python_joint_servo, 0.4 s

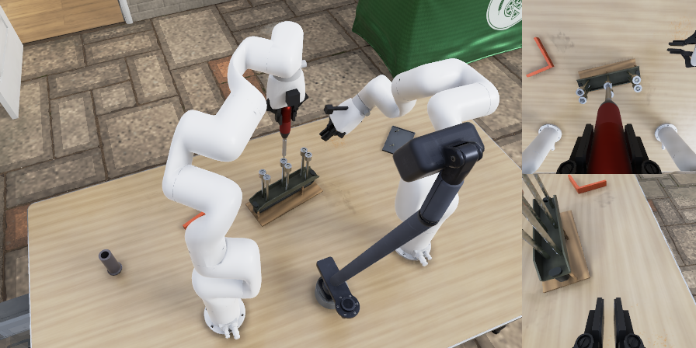R joints -4 7 0 131 57 56 -126, 509 -221 140, 8 70 -71, 99 -12 -1, 11. L joints 23 3 22 83 -1 95 45, 401 -2 417, -1 -1 -100, 0 -100 1, 34. Camera -383 346 1256, 57 -19 -80, -35 -94 -2
right.servo_j([-0.067, 0.123, 0.004, 2.291, 0.995, 0.982, -2.206])
right.gripper.move(0.011)
left.servo_j([0.398, 0.048, 0.386, 1.443, -0.014, 1.657, 0.783])
left.gripper.move(0.034)

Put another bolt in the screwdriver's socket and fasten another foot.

right.servo_j([-0.004, -0.063, 0.053, 2.479, 0.582, 0.563, -1.361])
left.servo_j([0.397, 0.041, 0.385, 1.465, -0.010, 1.644, 0.781])
left.gripper.move(0.000)
